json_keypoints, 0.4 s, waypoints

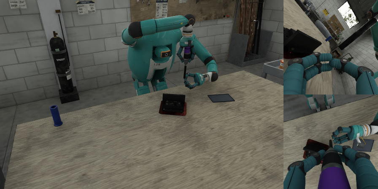R 442 -1 271, -6 4 -100, 21 98 3, 20, tips 0 -20 145, 12 14 146, -12 20 145. L 436 10 115, -3 -100 3, -66 4 75, 0, tips 0 5 129, 12 -6 130, -12 -3 130. Base. Camera 1411 -722 664, -81 35 -47, 41 91 -3
{"right": {"points": [448.3, -6.0, 391.1, 437.6, -20.7, 270.9, 445.9, 18.1, 271.9], "thumb": [0.0, -19.6, 144.9], "index": [11.5, 14.5, 145.6], "middle": [-11.5, 20.1, 145.3]}, "left": {"points": [439.5, 129.9, 112.0, 429.2, 10.4, 122.6, 442.4, 9.6, 107.6], "thumb": [0.0, 5.4, 128.7], "index": [11.5, -5.7, 130.1], "middle": [-11.5, -3.4, 129.9]}, "base": [0.0, 0.0, 0.000]}

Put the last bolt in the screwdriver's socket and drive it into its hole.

{"right": {"points": [448.1, -6.0, 392.2, 439.0, -13.7, 272.1, 444.2, 11.0, 272.8], "thumb": [0.0, 7.9, 131.6], "index": [11.5, -1.7, 138.4], "middle": [-11.5, -7.2, 131.4]}, "left": {"points": [437.6, 118.9, 102.6, 427.5, 0.9, 124.2, 440.6, -1.3, 109.2], "thumb": [0.0, 3.7, 127.7], "index": [11.5, -3.1, 128.2], "middle": [-11.5, -1.7, 129.0]}}
